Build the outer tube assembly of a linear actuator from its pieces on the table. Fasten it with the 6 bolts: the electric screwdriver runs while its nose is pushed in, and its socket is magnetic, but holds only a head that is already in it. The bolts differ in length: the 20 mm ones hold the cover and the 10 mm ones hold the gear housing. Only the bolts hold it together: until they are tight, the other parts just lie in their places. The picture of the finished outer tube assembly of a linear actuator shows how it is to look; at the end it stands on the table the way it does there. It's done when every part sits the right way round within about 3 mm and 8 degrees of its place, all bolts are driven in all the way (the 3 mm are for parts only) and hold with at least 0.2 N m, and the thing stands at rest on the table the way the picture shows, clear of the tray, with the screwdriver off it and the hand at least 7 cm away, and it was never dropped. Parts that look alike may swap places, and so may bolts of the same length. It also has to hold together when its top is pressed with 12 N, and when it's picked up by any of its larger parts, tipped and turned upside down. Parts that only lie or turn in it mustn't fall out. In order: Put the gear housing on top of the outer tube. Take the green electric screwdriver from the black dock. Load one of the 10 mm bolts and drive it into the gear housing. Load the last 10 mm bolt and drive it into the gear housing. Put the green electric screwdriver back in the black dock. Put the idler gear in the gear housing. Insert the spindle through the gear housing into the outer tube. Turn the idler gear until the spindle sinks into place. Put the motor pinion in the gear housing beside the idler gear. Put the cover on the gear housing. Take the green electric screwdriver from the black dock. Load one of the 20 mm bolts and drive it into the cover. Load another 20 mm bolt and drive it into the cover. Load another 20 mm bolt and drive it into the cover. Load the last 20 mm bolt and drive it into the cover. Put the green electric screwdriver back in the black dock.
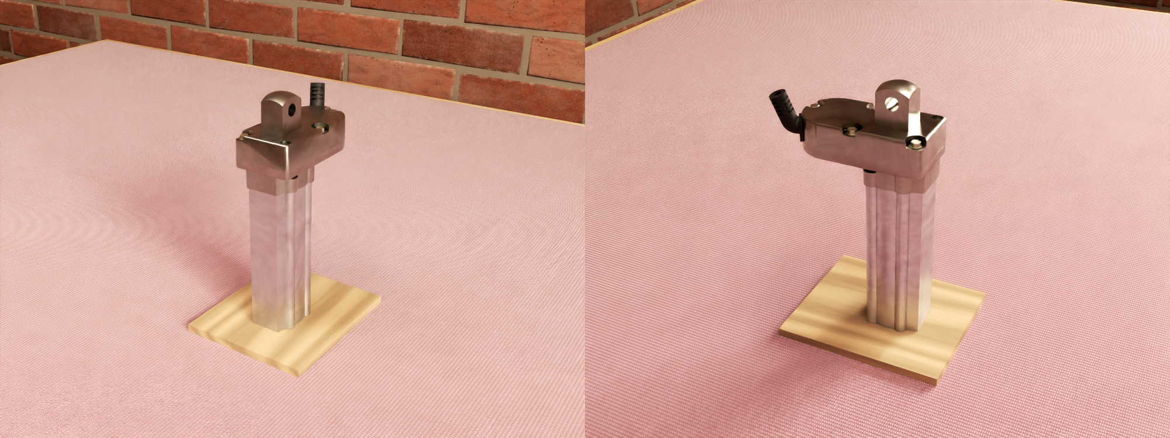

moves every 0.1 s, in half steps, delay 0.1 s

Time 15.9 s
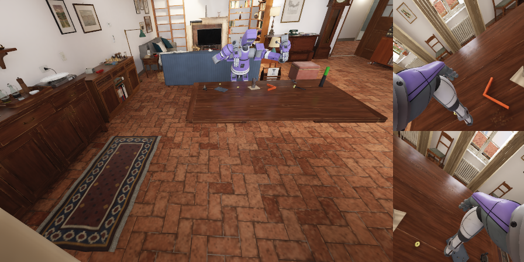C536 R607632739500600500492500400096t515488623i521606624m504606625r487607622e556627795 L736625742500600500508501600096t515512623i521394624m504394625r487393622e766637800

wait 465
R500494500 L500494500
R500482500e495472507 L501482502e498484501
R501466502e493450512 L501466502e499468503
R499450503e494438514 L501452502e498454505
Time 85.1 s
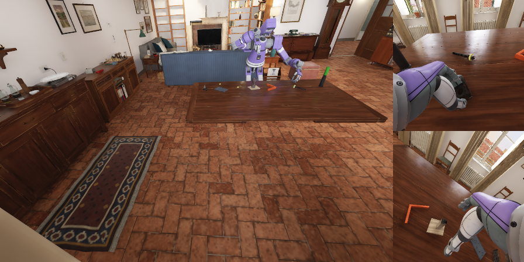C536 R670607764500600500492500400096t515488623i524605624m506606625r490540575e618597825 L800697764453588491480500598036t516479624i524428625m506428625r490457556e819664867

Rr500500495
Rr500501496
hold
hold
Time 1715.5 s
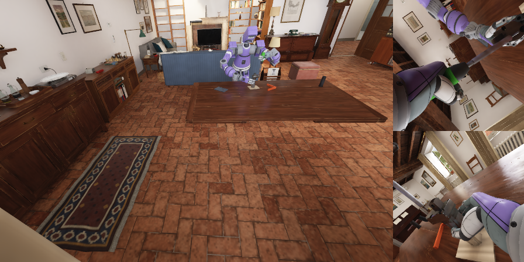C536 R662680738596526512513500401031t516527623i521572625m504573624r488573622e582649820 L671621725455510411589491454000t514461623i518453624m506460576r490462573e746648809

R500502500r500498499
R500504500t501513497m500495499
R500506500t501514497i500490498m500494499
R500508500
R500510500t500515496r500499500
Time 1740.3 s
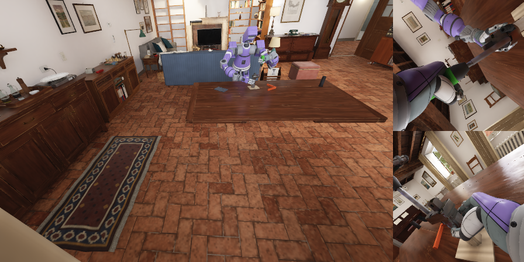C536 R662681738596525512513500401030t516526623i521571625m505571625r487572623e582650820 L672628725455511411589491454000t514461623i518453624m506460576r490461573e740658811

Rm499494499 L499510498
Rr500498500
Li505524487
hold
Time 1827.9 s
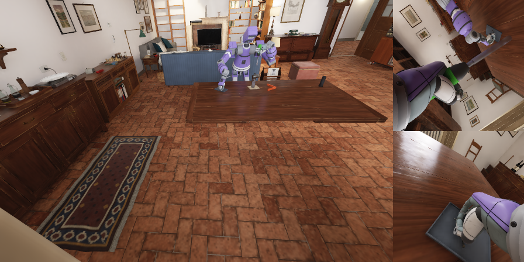C536 R567705729503600497438499422000t518541605i519554607m507544564r490543556e575650825 L661601731459511409591491458000t514461623i518453624m507460576r490461573e731645803

R500490500 L491500504
R500472500 L478502511502498499500
R500444500498498501500i500496497 L461506521502496499500
R504422503497496504500 L447508533502494499500
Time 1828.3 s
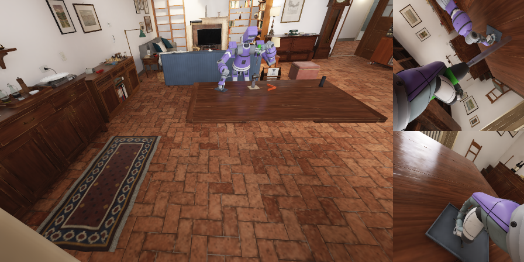C536 R567702729503600497438500422000t518541606i520554607m507544564r490543556e574649825 L659601731460511409591491459000t514461623i518453624m507460576r490461573e731645803

R516426505493488508500 L437512540502492499500
R529448510489480514500 L429516542502492499500
R538468513485474519500 L434524537502494499500
R538480515485472519500 L448532530500494500500
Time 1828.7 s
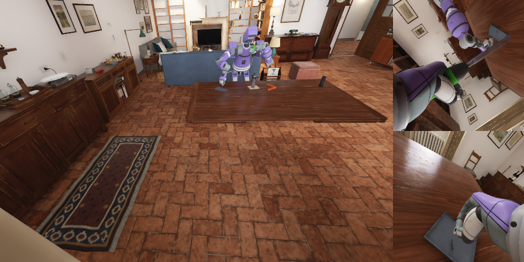C536 R570688730497600492445491417000t518541606i519554607m507544564r490543556e569646828 L646604739465511407593491464000t514461623i518453624m507460576r490461573e725648803

R539484516485472519500 L469538518e493524508
R538486515485472519500 L487536506
R540486514483472520500e478500527 L500524500
R538488515485472519500
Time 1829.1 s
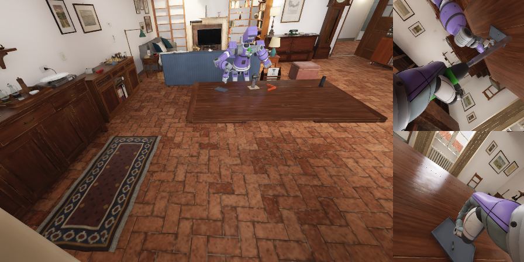C536 R577684732487597480462476410000t518541606i519553607m507544564r490543556e563648835 L639610743467511406594491467000t514461623i518453624m507460576r490461573e722653804

R537486515484472517500 L498500501502500499500
R537486515484472517500
R537486515483472520500 L500498500
R536488514483472520500
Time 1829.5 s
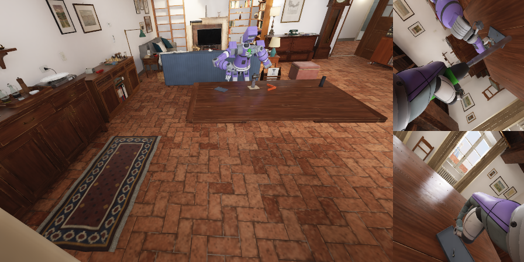C536 R586680735479590463489460409000t518541606i519553607m507544564r490543556e559648840 L639613743467511406594491467000t514461623i518453624m507460576r490461573e722654804

R538488515483472520500
R538488515485472519500
R537486515485472519500
R537488515485472519500t501502500
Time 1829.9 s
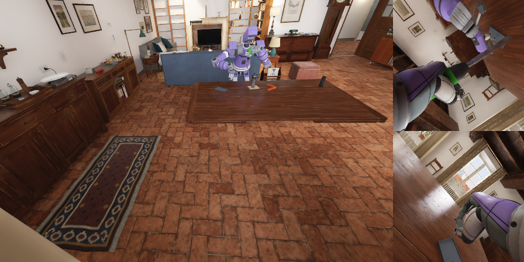C536 R594677738475581447514449415000t518541606i519553607m507544564r490543556e556649845 L639613743467511406594491466000t514461623i518453624m507460576r490461573e722653804

R537486515483472520500
R535486516483472520500
R534488514484472517500e491494513
R533488513485472519500
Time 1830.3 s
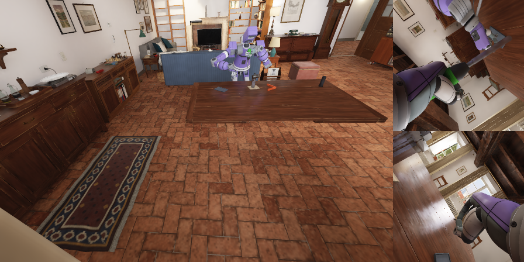C536 R602674741477570433538443427000t518541606i519553607m507544564r490543556e554649848 L639613743467511406594491466000t514461623i518453624m507460576r490461573e722653804

R535488512485472519500
R536488514483472520500
R532488515482474518500t500502499
R534488514483472520500
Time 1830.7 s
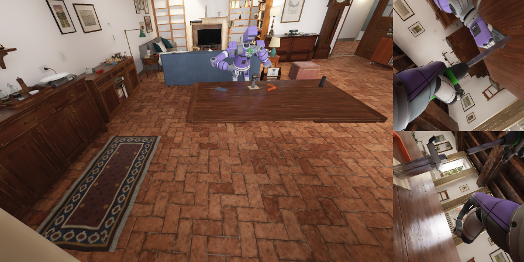C536 R609671743482559421560442444000t518541606i519553607m507544564r490543556e553649851 L639613743467511406594491466000t514461623i518453624m507460576r490461573e722653804

R533486513485472519500
R533486513485472519500
R533488513484472517500
R533488513483472520500
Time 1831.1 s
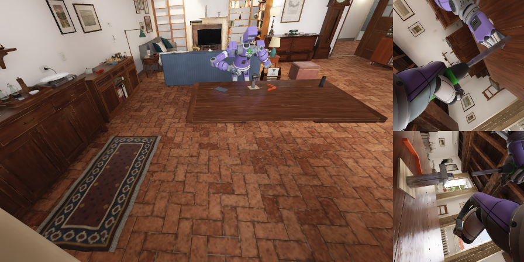C536 R617668746492547412577447465000t518541606i519553607m507544564r490543556e552649852 L639613743467511406594491466000t514461623i518453624m507460576r490461573e722653804

R532488511483472520500
R532486511485472519500
R533486513485472519500
R532484511483472520500
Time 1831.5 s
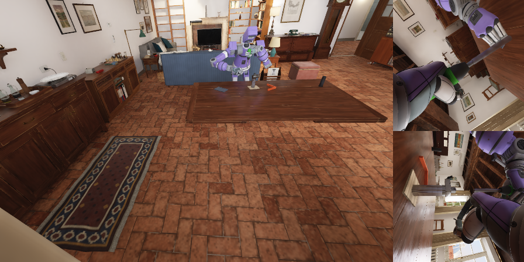C536 R625665748505535407589456488000t518541606i519553607m507544564r490543556e553651853 L639613743467511406594491467000t514461623i518453624m507460576r490461573e722653804

R532486511483472520500
R530486512485472519500
R533486513485472519500
R532484511484474517500
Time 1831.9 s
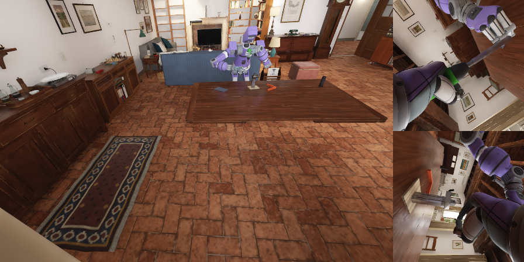C536 R632661751521525405594469513000t518541606i519553607m507544564r490543556e554652851 L639613743467511406594491467000t514461623i518453624m507460576r490461573e722653804

R532484511483472520500e512508483
R531486509485472519500
R530488507485474519500
R530486507485474519500
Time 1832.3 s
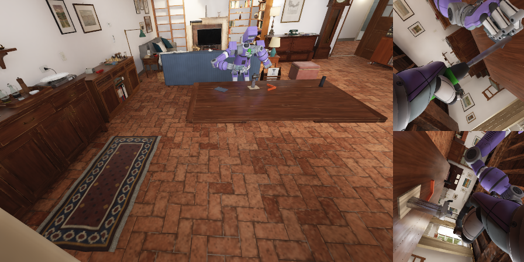C536 R639658753536518409593485534000t518541606i519553607m507544564r490543556e556653848 L639613743468511406594491467000t514461623i518453624m507460576r490461573e722653804

R524488508487478515500t499502499
R519492506492484511500
R511496504496492504500
hold
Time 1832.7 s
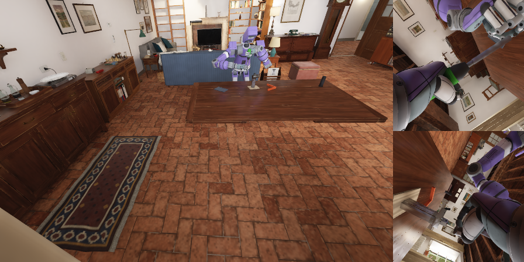C536 R645655755549514414587499549000t518541606i519553607m507544564r490543556e558652844 L639613743468511406594491467000t514461623i518453624m507460576r490461573e722653804

hold
R500500500500500500500
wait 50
R500500500501502502500 L501500502502498499500
R500498500502506504500 L503500501502494499500
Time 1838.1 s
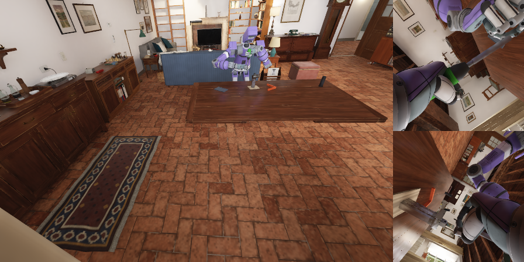C536 R646655755550514414587500550000t518541606i519553607m507544564r490543556e559652843 L639613743467511406594491467000t514461623i518453624m507460576r490461573e722653804

R500498500504510504500 L505500497502488499500
R501498502505514506500 L507500496502480499500
R503500501508518507500 L507502496502478499500e499494498
R501500502508520507500 L508502498502480499500
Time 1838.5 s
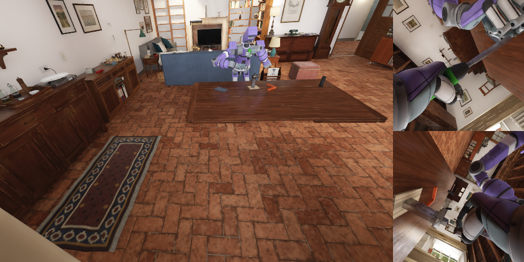C536 R646655755543517411590502544000t518541606i519553607m507544564r490543556e557648843 L640613742476511404596491475000t514461623i518453624m507460576r490461573e721654805

R503498501507518505500 L510500497502484499500e503490496
R501498502504514504500 L504500498502488499500
R499498503504510503500 L502498499
hold
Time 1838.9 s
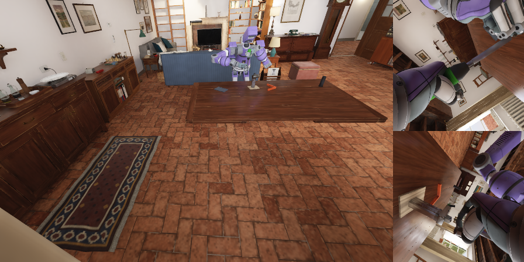C536 R646655755531523408595504532000t518541606i519553607m507544564r490543556e554634841 L642613741488512401599491487000t514461623i518453624m507460576r490461573e721653804

hold
hold
hold
hold
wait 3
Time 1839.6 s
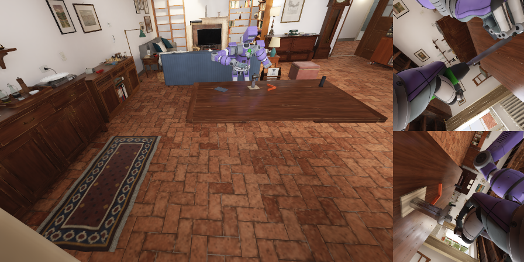C536 R645655755529524407595504530000t518541606i519553607m507544564r490543556e554630840 L642613741488512401599491487000t514461623i517453624m507460576r490461573e721653804

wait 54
Lt509474488
hold
hold
hold
hold
hold
hold
hold
Li505525486
hold
hold
hold
hold
hold
hold
hold
hold
hold
hold
hold
hold
hold
R500498500501498502500
R500496500500492504500
R499494503501484506500
R499494503
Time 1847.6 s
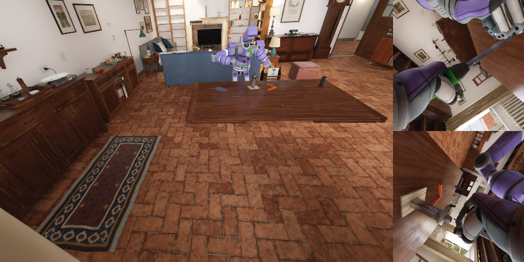C536 R645655755532525408594506534000t518541606i519553607m507544564r490543556e554632841 L642613741488512401599491487000t514461623i517453624m507460576r490461573e721653804

R500492500
hold
Rt500504498i500498500
hold
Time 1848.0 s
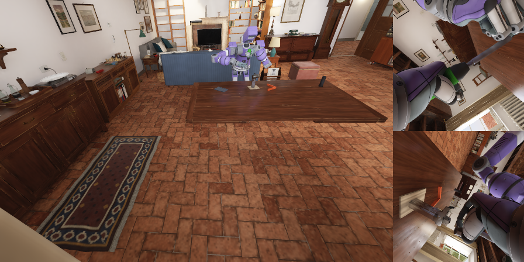C536 R645654755535526410593507537000t517541606i519552606m507544564r490543556e554635841 L642613741488512401599491487000t514461623i517453624m507460576r490461573e721653804

hold
hold
R501500502500498500500 Lt508474488
hold
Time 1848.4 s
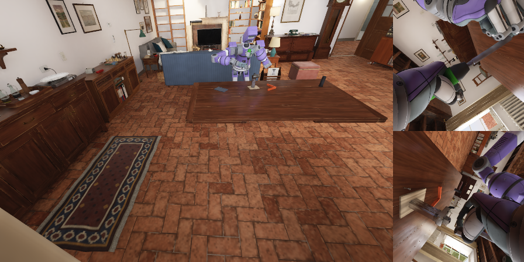C536 R645654755535526410592507537000t517542606i519552607m507544564r490543556e554635841 L642613741488512401599491487000t514461623i517453624m507460576r490461573e721653804

hold
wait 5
R499498498
hold
hold
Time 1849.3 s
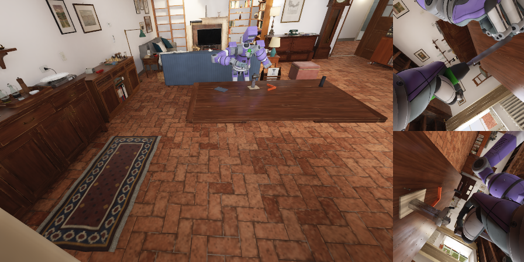C536 R646654755535526410592507538000t517542606i519552607m507544564r490543556e555635841 L642613741488512401599491487000t514461623i517453624m507460576r490461573e721653804

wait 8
R500498500
hold
R500498500
R500498500
hold
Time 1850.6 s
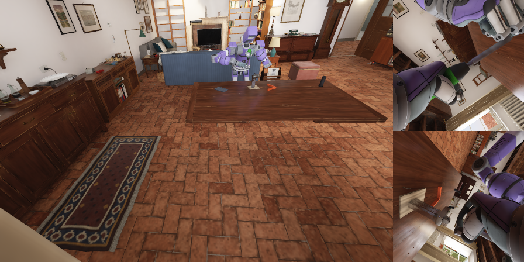C536 R645653755535526410592507538000t517542606i519552607m507544564r490543556e555635841 L642613741488512401599491487000t514461623i517453624m507460576r490461573e721653804

R500498500
R500496500
hold
hold
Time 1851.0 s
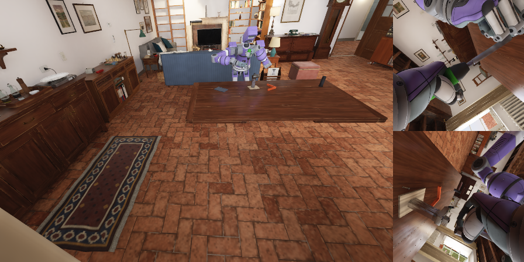C536 R645653755535526410592507538000t517542606i519552607m507544564r490543556e555635841 L642613741488512401599491487000t514461623i517453624m507460576r490461573e721653804

hold
R500502500
R500506500
R500508500
R501510502
R501514502
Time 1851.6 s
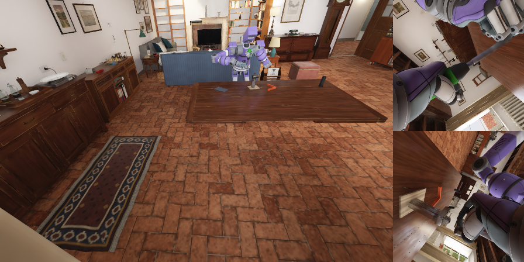C536 R645654755535526410592507538000t517542606i519552607m507544564r490543556e555636841 L642613741488512401599491487000t514461623i517453624m507460576r490461573e721653804

R501516502
R500510500
hold
hold
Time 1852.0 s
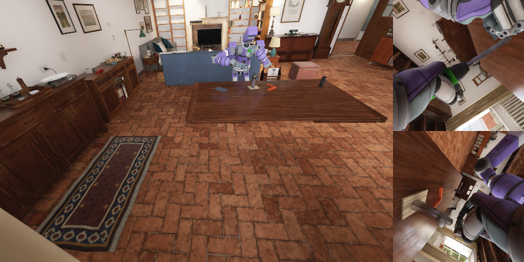C536 R645657755535526410592507538000t517542606i519552607m507544564r490543556e555637841 L642613741488512401599491487000t514461623i517453624m507460576r490461573e721653804

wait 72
Lt507475489
hold
hold
hold
hold
hold
hold
hold
hold
hold
hold
R500502500
R500504500
R500504500
hold
hold
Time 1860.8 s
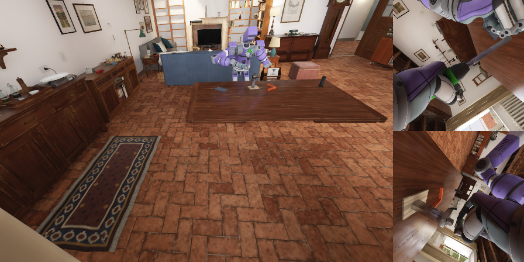C536 R645657755535526410592507538000t517542606i519552607m507544564r490543556e555637841 L642613741488512401599491487000t514461623i517453624m507460576r490461573e721653804

Lt508474488
hold
hold
hold
hold
hold
hold
hold
hold
hold
hold
hold
hold
hold
hold
hold
hold
hold
hold
hold
hold
hold
hold
hold
hold
hold
hold
hold
hold
hold
hold
hold
hold
hold
hold
hold
Lt509475488
hold
hold
hold
hold
hold
hold
hold
hold
hold
hold
hold
hold
hold
hold
hold
hold
hold
hold
Lt508475489
hold
hold
hold
hold
hold
hold
hold
hold
hold
hold
hold
hold
hold
hold
hold
hold
hold
hold
hold
hold
hold
hold
hold
hold
hold
hold
hold
hold
hold
hold
hold
hold
hold
hold
hold
hold
Lt508474488
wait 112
L503498501
R497502499500506496500t501501499i500500499m500500502r500499502 L516498501
R495506498503510492500t500495501i499505501m500500504r500499505 L534496501501502502500
R494508496507516488500t500491501i499509501m499499509r500500507 L555494504501506502500
